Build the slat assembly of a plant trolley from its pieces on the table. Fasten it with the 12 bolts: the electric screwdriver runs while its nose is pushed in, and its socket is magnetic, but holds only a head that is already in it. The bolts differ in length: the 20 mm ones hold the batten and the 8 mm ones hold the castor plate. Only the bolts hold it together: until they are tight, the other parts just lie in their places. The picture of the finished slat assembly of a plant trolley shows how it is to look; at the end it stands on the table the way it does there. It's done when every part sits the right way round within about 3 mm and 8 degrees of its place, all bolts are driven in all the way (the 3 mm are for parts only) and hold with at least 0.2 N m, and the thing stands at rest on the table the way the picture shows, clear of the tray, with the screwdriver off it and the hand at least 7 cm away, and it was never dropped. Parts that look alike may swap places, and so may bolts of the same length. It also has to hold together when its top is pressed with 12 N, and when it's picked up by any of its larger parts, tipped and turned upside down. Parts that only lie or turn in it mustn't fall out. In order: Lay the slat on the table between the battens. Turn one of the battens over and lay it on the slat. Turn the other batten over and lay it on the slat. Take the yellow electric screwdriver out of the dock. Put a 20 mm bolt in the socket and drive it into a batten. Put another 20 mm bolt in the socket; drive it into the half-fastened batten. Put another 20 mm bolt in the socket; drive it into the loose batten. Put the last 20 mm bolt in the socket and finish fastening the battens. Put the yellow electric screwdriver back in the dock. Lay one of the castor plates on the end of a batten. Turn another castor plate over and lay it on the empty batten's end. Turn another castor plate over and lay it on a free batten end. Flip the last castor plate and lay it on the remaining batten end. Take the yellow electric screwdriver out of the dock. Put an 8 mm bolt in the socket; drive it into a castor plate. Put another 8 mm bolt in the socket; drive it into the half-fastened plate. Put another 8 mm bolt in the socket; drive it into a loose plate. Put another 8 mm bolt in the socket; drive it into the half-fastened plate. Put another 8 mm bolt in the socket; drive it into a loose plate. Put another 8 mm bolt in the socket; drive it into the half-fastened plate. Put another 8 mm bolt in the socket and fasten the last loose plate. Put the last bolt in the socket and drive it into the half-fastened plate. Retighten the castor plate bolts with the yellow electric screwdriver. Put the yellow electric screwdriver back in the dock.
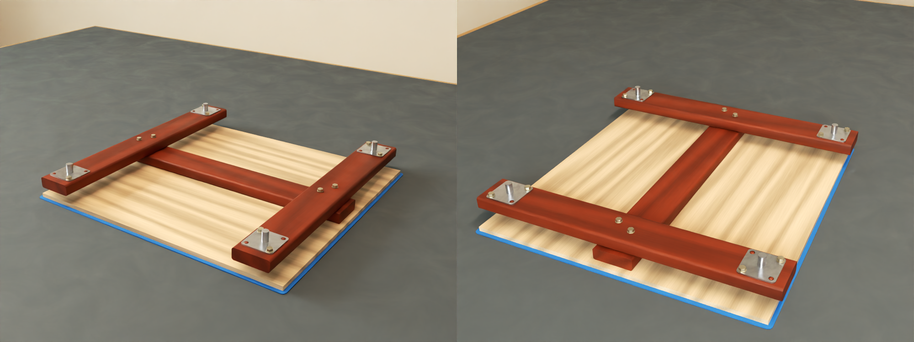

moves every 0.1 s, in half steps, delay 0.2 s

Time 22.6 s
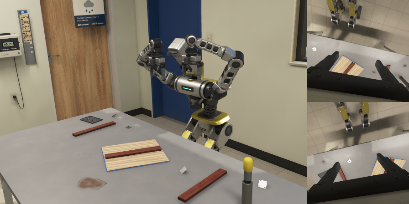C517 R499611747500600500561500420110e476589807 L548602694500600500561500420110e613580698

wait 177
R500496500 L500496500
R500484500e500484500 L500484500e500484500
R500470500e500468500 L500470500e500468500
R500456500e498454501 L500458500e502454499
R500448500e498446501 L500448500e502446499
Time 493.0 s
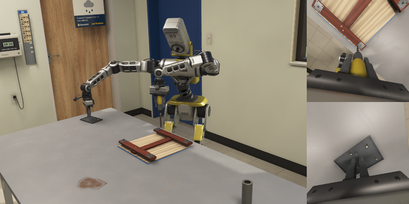C517 R372687794500600500456500590010e419606841 L501650712500600499408500539034e571579716

L500506500
L500506500
L502508499
L503508500
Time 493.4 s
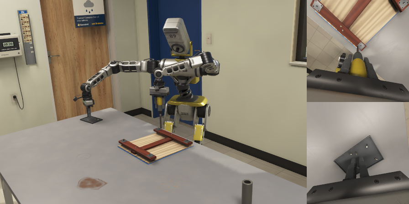C517 R372687794500600500456500590010e419606841 L500651711500600499408500539034e571580716

L502510499
L500510500
L499508498
L502508499
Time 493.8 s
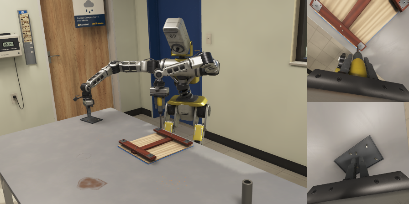C517 R372687794500600500456500590010e419606841 L500652711499600499408500539034e571581715

hold
hold
L502508503
L501508504
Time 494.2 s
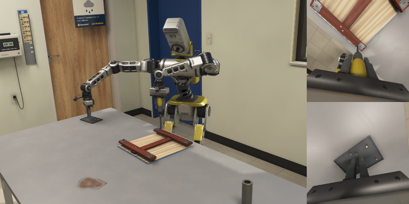C517 R372687794500600500456500590010e419606841 L500652711499600499408500539034e571581715

L500508503
hold
L502508499
hold
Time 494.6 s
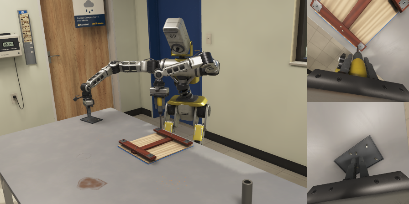C517 R372687794500600500456500590010e419606841 L500652711499600498408500538034e571581715

hold
hold
hold
hold
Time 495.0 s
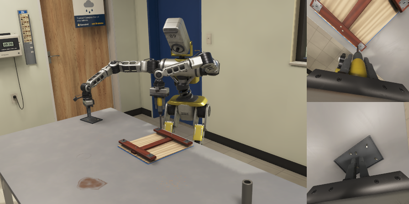C517 R372687794500600500456500590010e419606841 L500652711499600499408500539034e571581715

R500500500500500500503 L501508502
R499506498500498500500
R498514497500498500495
R495520496500498500500
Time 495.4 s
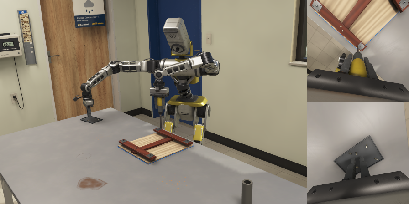C517 R372687794500600500456500590013e419606841 L500652711499600499408500539034e571581715

R495520496500496500500
R498520497
R499518498
R500514500e500510500 L501510502
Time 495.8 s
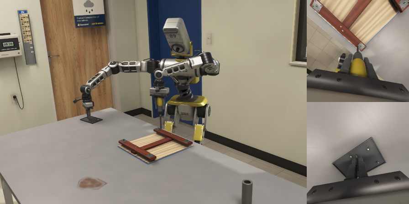C517 R371690793500600500454500589006e419606838 L500652711499600499408500539034e571581715

R500510500
R500506500
hold
hold
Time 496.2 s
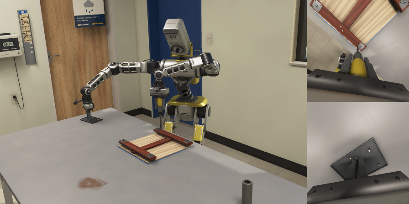C517 R371693793500600500454500589006e419608837 L500652711499600499408500539034e571581715

hold
L501510502
hold
L500512500
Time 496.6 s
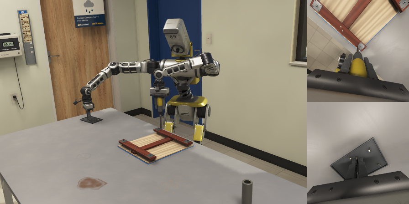C517 R371693793500600500454500589006e419608837 L501652711499600499408500539034e571581715

hold
hold
hold
hold
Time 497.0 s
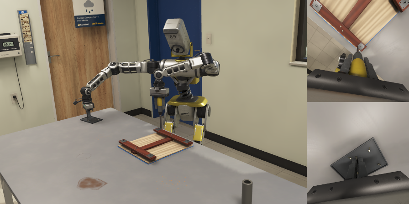C517 R371693793500600500454500589006e419608837 L500652711499600499408500539034e571582715

hold
hold
hold
hold
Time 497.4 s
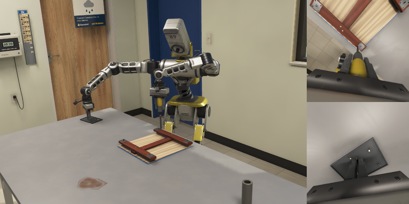C517 R371693793500600500454500589006e419608837 L500652711499600499408500539034e571582715

hold
hold
hold
R499502498
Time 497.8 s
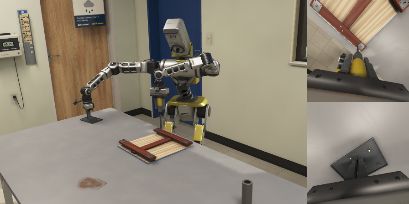C517 R371693793500600500454500589006e419608837 L500652711499600499408500539034e571581715

R499500498
R499498498 L501512502
R499498496
R500500497
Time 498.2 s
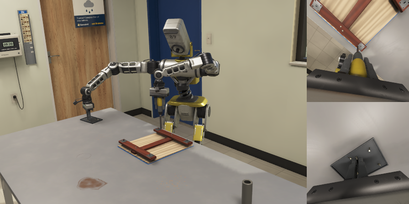C517 R371693793500600500454500589006e419608837 L500652711500600499408500539034e571582715

R499504498e501508504 L503514500
R500506500
L501516502
hold
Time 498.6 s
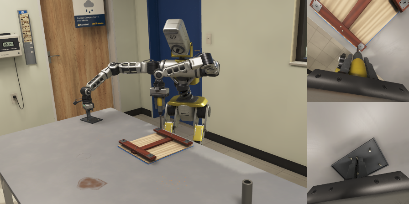C517 R371693793500600500454500589006e419608837 L501652711499600499408500539034e571582715

R500504500500500500504
R500504500500500500504
R500504500500500500496
hold
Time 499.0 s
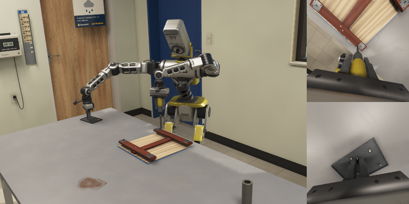C517 R371693793500600500454500589010e419609838 L501653711500600499408500539034e571582716

R500504500500500500495
hold
L500514500
hold
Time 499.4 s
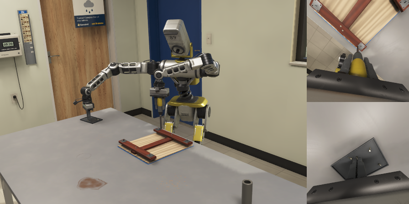C517 R371693793500600500454500589002e419609838 L501653711500600499408500539034e571582716

hold
hold
hold
hold
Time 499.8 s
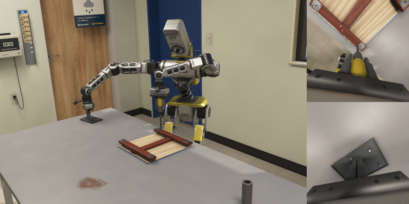C517 R371693793500600500454500589002e419609838 L501653711500600499408500538034e571582716

hold
hold
hold
hold
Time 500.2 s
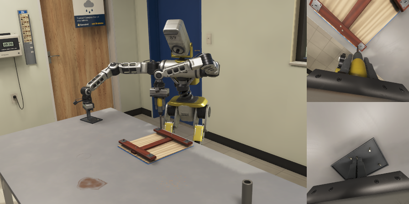C517 R371693793500600500454500589002e419609838 L501653711500600499408500538034e571583716

hold
hold
hold
hold
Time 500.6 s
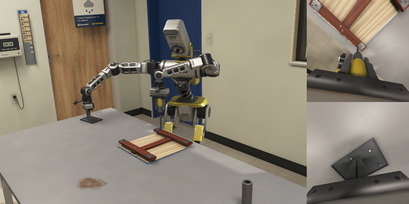C517 R371693793500600500454500589002e419609838 L501653711500600499408500539034e571583716

hold
hold
hold
hold
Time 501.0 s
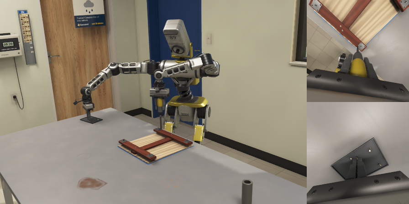C517 R371693793500600500454500589002e419609838 L501653711500600499408500539034e571583716

L500510500
L500510500
hold
hold
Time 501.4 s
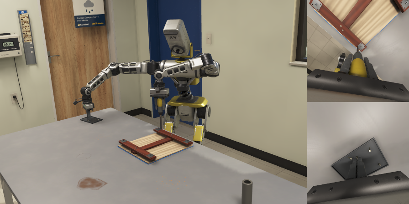C517 R371693793500600500454500589002e419609838 L501653711499600499407500537034e571583715

hold
hold
hold
hold
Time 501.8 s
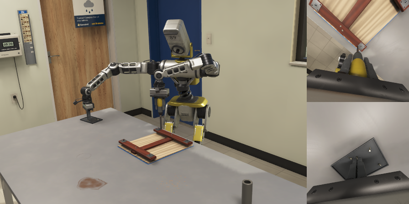C517 R371693793500600500454500589002e419609838 L501653711499600499408500538034e571583715

R499502498
R500494500 L500504500
R500480500 L500496500
R508468494499496498500 L501492502
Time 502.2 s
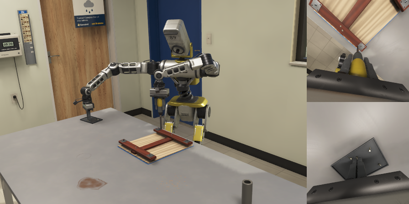C517 R371693793500600500454500589002e419609838 L501653711500600499408500538034e571583715

R518462487498490494500 L501490502
R543468474495480489500 L500484500
R568476461491470484500 L500478500
R585484453488462479500 L501468502
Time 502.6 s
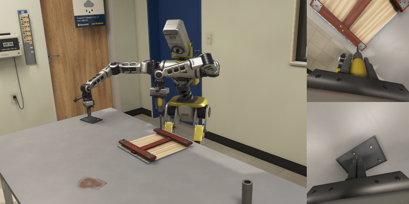C517 R373687791502600499449502586002e419609841 L501652711500600499408500539034e572582716

R590484450486458478500 L504452502
R591482449484458477500 L507436503
R590482447480460480500 L511426505
R590482447479460481500 L513416508
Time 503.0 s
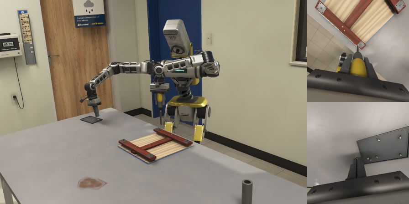C517 R391683781518598493429518568002e420609843 L501644712500600499408500539034e573579716

R590484450479460481500 L516410508
R590482450477460482500 L516414508
R590482450473462483500 L517424510
R588482448471462484500 L513454508
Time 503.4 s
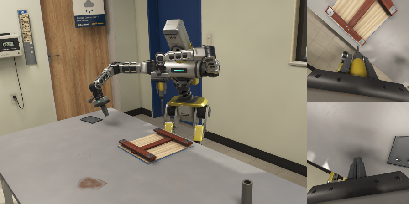C517 R410679770534593486416537540002e420608841 L504626713499600499408500539034e576572719

R589484445471462484500 L509488506
R589484445469464485500 L504506502
R587482446469466485500
R586482448467468485500e496496468
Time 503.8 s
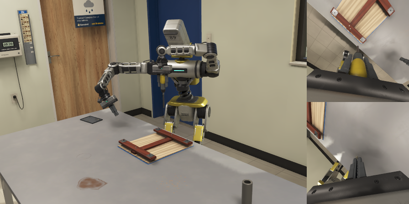C517 R430675758550584479415552506002e419608838 L507618715500600499408500539034e579568721

R587482449465468486500 L500500500
R588482448462470488500
R590482447462470488500
R588480448462472488500
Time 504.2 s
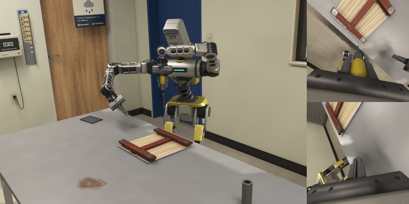C517 R448671747564573474423557473002e418608831 L507619715500600499408500539034e579567721

R586478448460474489500e501508454
R584478449459476491500 Le499500506
R584480449457478489500e503518453
R586480452457478489500
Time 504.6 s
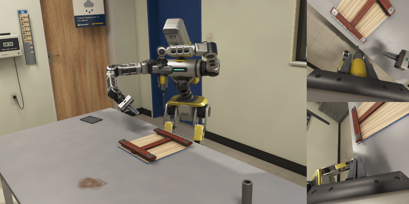C517 R467667736575559469436551442002e418610822 L507619714500600499408500539034e579567720

R585474450454480491500
R589480453454482491500
R590480450454484491500
R586480452455486493500
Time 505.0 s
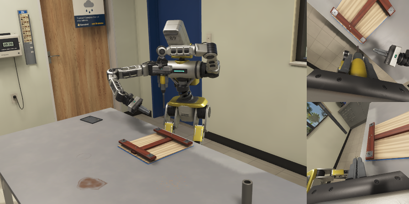C517 R486663725584542465450532419002e419615811 L507619715500600499408500539034e579568721

R580480457458488493500
R560486466466492495500
R536490479478496496500
R516494488
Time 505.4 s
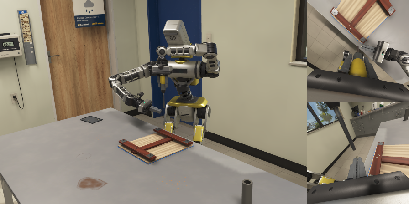C517 R503658715589527463460507408002e423625800 L507619715500600499408500539034e579568721

R505498496497500500500
hold
hold
hold
hold
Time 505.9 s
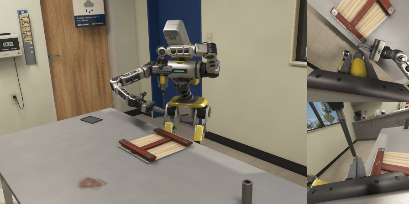C517 R507658713590523463461501408002e426629797 L507619715500600499408500539034e579568721

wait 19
L500500500
L499502496
L498504494
L499504496
L500504500
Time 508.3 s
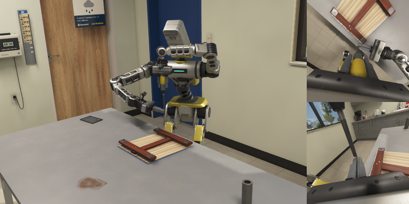C517 R507658713590523463461501408002e426629797 L507619714500600499408500539034e579568721

L501506502
L501506502
L500506500
R500496500499500498500 L500506500
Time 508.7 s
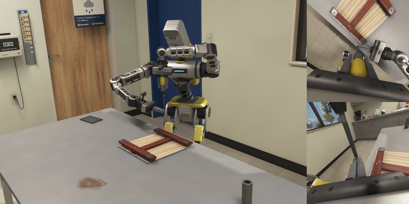C517 R507658713590523463461501408002e426629797 L506621714499600499408500539034e579569721

L501506502
L501508502
hold
hold
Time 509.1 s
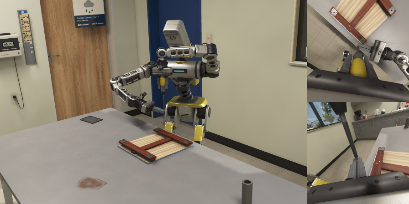C517 R507658713590523463461501408002e426629797 L506621714499600499408500539034e579569721

L498506501
L498506501
hold
hold
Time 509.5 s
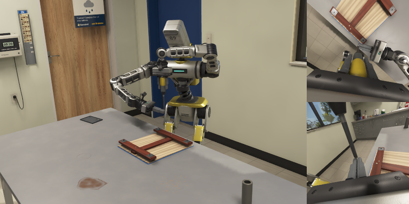C517 R506658713590524462461501408001e426629797 L506621714500600499408500539034e578569721

hold
hold
hold
hold
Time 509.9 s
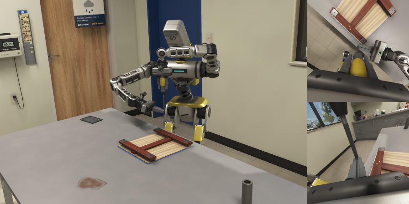C517 R507658713590523463461501408002e426629797 L506622714500600498408500539034e578569721

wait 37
L500502503
R500498500499500498514 L500500503
R500498500499500498509 L500498503
L500496503
R500504500
R497502500
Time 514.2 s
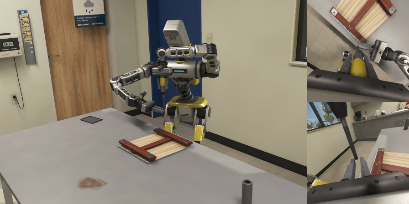C517 R507657713590523463462500408012e426629797 L506622714500600499408500539034e578569721

R491500504
R478498511501500502500
R461498521507502503500e486476528
R445500533514504505500
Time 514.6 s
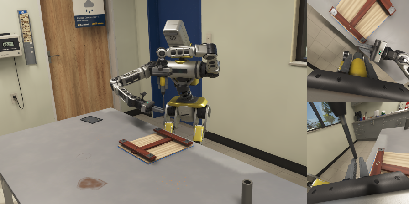C517 R506657714590522463461500408011e425629797 L506621714499600499408500539034e579569721

R431508545524506510500
R423518554534508513500 L500500500
R421520558537510513500 L494504499
R421522558537512513500 L490514500
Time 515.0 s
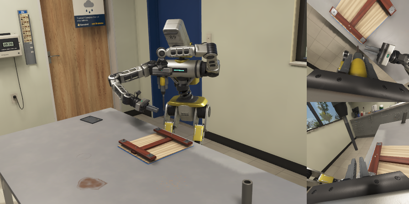C517 R497657719588528462459506409011e421623806 L506621714500600499408500539034e579568721

R421522558538514515500 L478534501
R419522559538514515500 L467550502
R419520559535516514500 L457564502
R419518559535518514500 L454568501
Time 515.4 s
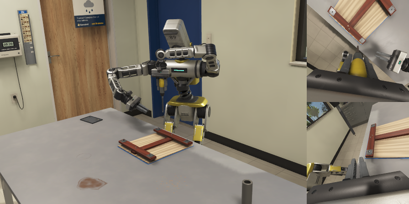C517 R478662732581548465449527418011e418615819 L504625714499600499408500539034e576570720

R420518560535518517500 L458564503
R421518562535520517500 L467558502
R421520562532522516500 L480544502
R420520560530522518500 L493530500
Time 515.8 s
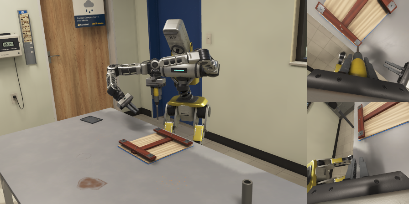C517 R461666745570564470436540435011e418611831 L495639715500600499408500539034e567577720

R418520560530522518500 L500514500
R415520560529524519500
R414518558526526518500
R414516558526526518500
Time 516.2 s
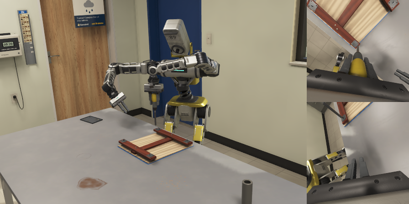C517 R443671758557579476421544457011e420610841 L492646715500600499408500539034e564581719

R416516558526526518500
R416516558524528520500
R416516561522530521500 L500498500
R416518561521530522500e509508526
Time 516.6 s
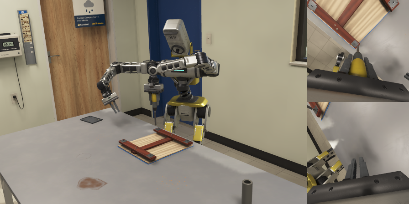C517 R425674771542589482410539481011e422609848 L492646715500600499408500539034e564581719

R416518561519530523500
R416516561519530523500
R415514560516530523500
R416516558515530524500
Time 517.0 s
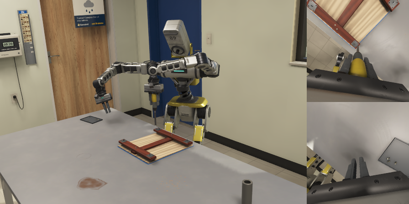C517 R407678784524596489403525507011e424610854 L492647715500600499408500539034e564582719

R421522555512528523500
R431528548510524520500e504506505
R456530532507516512500 Le500494500
R482528513e498504494
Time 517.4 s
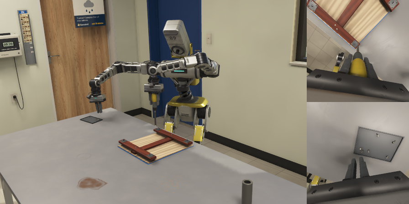C517 R389682796506600497405507530011e425610857 L492646715500600499408500539034e564581719

R496518501 Le500494500
R500510500501500502500e500508500
Le500494500
Re501506502
